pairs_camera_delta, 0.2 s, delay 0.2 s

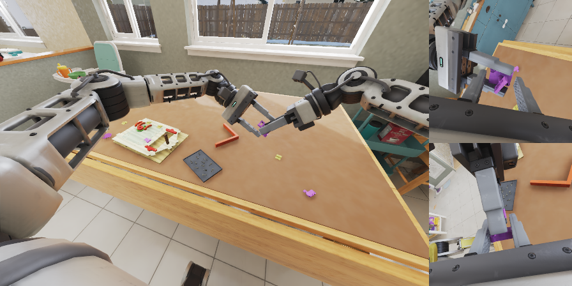R 150 -43 425, -75 39 53, 44 -31 84, 31. L 146 -50 424, 74 66 -14, -52 68 51, 49. Base. Head 20 42. Camera 469, 0 -74 -67

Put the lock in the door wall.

R: position x=+0 y=+0 z=+0 grip=-10 | L: position x=+6 y=+6 z=-1 grip=-1 | base forward=+0 left=+0 turn_left=+0.0
